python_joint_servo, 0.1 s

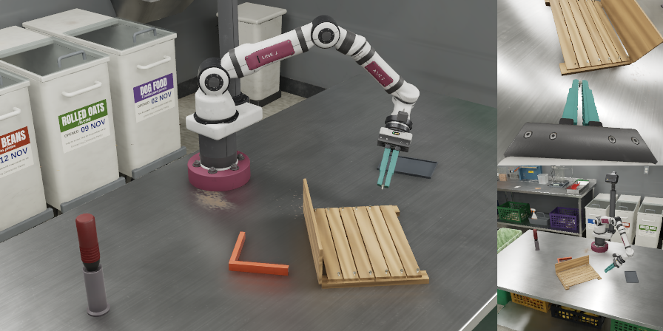R joints -44 63 73 -69 88 -77, 413 174 53, 22 -70 -68, -90 -42 14, 6. Camera 1293 -1259 952, -61 65 -45, 74 67 -3
arm.servo_j([-0.766, 1.100, 1.273, -1.211, 1.543, -1.344])
arm.gripper.move(0.006)

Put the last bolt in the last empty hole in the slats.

arm.servo_j([-0.774, 1.158, 1.259, -1.395, 1.640, -1.257])
arm.gripper.move(0.000)
